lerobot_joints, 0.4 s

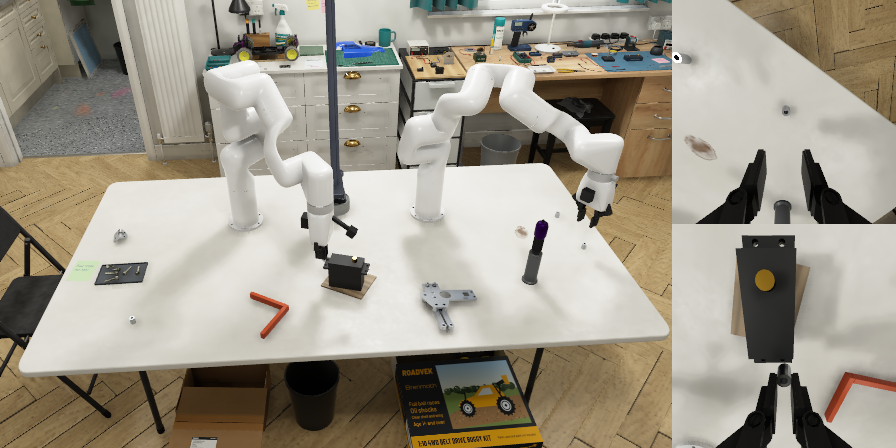R joints 49 3 -13 130 1 47 -36, 422 -68 896, 0 -1 -100, 95 -31 0, 14. L joints -10 28 -57 111 27 57 -136, 319 786 895, 0 0 -100, 84 55 0, 37. Camera 1769 -90 1938, -82 4 -58, 6 100 -2
{"right_j1.pos": 48.9, "right_j2.pos": 3.0, "right_j3.pos": -13.1, "right_j4.pos": 129.7, "right_j5.pos": 0.8, "right_j6.pos": 47.4, "right_j7.pos": -36.5, "right_grip.pos": 15, "left_j1.pos": -10.0, "left_j2.pos": 27.6, "left_j3.pos": -56.5, "left_j4.pos": 110.8, "left_j5.pos": 27.4, "left_j6.pos": 56.6, "left_j7.pos": -136.2, "left_grip.pos": 41}

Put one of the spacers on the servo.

{"right_j1.pos": 48.9, "right_j2.pos": 3.0, "right_j3.pos": -13.1, "right_j4.pos": 129.6, "right_j5.pos": 0.9, "right_j6.pos": 47.5, "right_j7.pos": -36.5, "right_grip.pos": 7, "left_j1.pos": -15.4, "left_j2.pos": 35.9, "left_j3.pos": -51.7, "left_j4.pos": 110.8, "left_j5.pos": 36.3, "left_j6.pos": 51.1, "left_j7.pos": -134.3, "left_grip.pos": 41}
